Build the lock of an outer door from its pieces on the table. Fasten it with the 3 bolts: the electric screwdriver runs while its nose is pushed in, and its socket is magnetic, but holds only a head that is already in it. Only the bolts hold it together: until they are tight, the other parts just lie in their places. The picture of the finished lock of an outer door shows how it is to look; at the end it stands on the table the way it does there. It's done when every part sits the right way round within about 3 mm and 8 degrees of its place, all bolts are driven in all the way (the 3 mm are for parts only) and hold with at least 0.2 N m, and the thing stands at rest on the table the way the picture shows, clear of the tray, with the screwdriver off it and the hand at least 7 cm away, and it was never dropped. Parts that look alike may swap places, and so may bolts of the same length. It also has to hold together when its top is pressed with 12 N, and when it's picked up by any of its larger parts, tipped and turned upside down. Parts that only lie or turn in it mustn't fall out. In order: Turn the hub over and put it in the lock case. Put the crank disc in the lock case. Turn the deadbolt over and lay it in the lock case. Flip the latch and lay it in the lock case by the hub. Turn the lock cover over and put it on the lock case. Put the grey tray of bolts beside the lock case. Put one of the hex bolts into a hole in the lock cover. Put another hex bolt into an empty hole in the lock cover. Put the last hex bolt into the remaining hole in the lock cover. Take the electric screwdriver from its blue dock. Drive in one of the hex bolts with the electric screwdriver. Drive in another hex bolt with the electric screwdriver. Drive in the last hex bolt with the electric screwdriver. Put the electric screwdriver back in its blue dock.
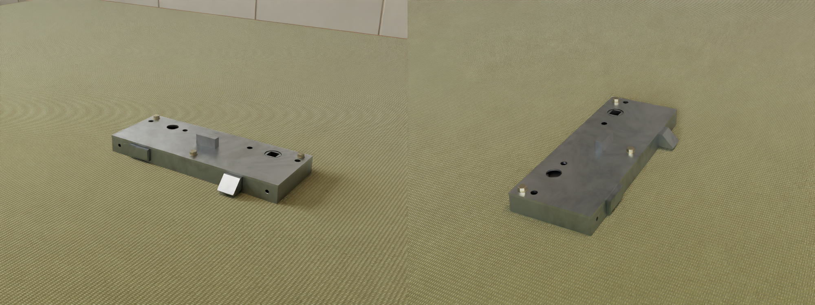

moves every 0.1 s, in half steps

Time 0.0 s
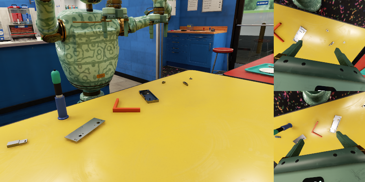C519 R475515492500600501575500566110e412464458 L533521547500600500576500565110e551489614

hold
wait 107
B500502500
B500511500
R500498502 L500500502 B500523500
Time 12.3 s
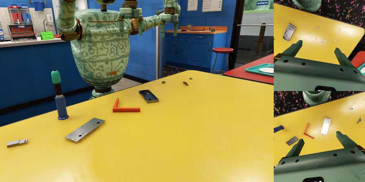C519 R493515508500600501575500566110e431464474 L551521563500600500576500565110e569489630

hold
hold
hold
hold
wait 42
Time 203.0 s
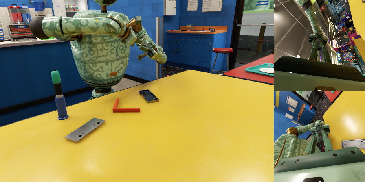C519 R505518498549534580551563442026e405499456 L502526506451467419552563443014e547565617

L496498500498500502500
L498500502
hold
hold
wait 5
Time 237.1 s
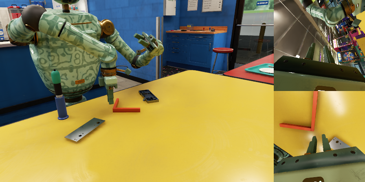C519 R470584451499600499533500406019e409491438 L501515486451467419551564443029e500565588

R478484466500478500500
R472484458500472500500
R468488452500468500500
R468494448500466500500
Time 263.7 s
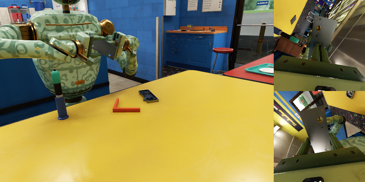C519 R464522466555506583469594513062e360512416 L462522465445494417530405487005e487576562

hold
hold
hold
R498498500
R494498496
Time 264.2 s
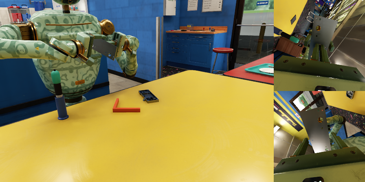C519 R464522466555506583469594513077e360512416 L462522465445494417530405487005e487576562

R490496488
R482496478
R478496470
R474496466
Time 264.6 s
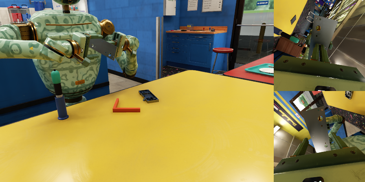C519 R460521461555506583469594513077e357512416 L462522465445494417530405487005e487576562

R476498468
R482498478
R490498488
R496498494
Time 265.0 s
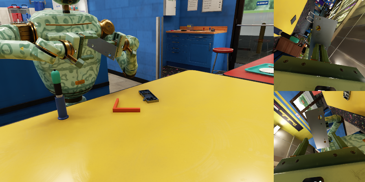C519 R457521456555506583469594513077e353511416 L462522465445494417530405487005e487576562

hold
hold
hold
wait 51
L500500500500500500490
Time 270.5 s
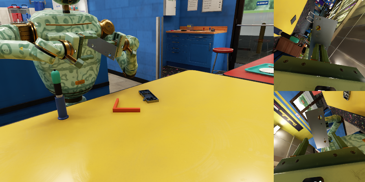C519 R457521456555506583469594513077e353511416 L462522465445494417530405487005e487576562

L504502504502500496500
L510508510504500488500
L520520518510502476500
L530532524514502464500
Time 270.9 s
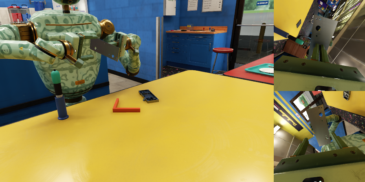C519 R456521456555506583469594513077e353511416 L465526468445506417518403481005e492573565

L540544532520504456500
L544554540524508450500e568446540
L546560542524510446500
L548564542524512446500
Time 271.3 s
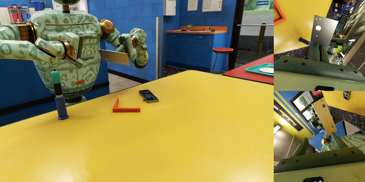C519 R457521456555506583469594513077e353511416 L475538476449540424480408466005e506562573

L550568542528516448500
L552570542528518450500
L552572544528520452500
L552574548530522454500e522466516
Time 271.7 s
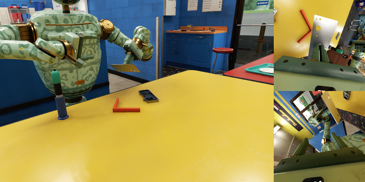C519 R457521456555506583469594513077e353511416 L487553485460571442444431454005e515551579

L550576550530524454500
L550580550530524456500
L548580548532526460500
L546576548532526464500
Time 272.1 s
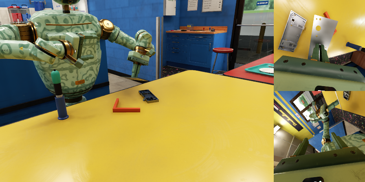C519 R457521456555506583469594513077e353511416 L498570496476591467419463455005e517546581

L542576544532526466500
L542578542532526468500
L540572538530526474500
L536564534526522478500e492516488
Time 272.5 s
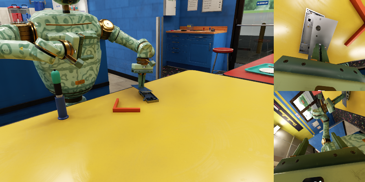C519 R457521456555506583469594513077e353511416 L507586504493599491406490467005e518546580

L526548526520516484500
L514530518514510490500
L506514510508506494500
hold
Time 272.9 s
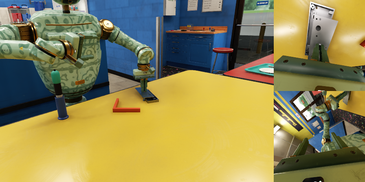C519 R457521456555506583469594513077e353511416 L510593508499600501404500473005e517548578

hold
hold
hold
hold
L500498500
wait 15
L502498498
